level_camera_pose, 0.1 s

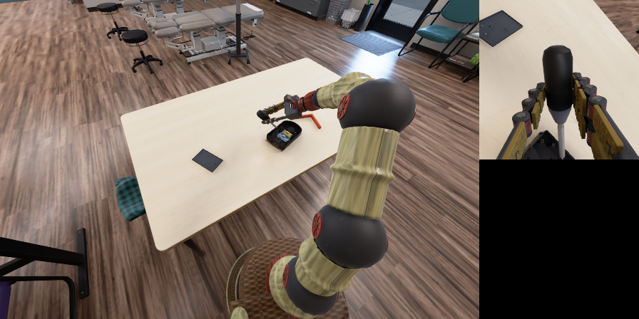R 132 587 690, -72 62 30, 4 -40 91, 36. Base. Camera 793, 0 81 59, 100 0 0
R533647422428562530504460591036 B500500500

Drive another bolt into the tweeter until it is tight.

R545645428422552535518465592000
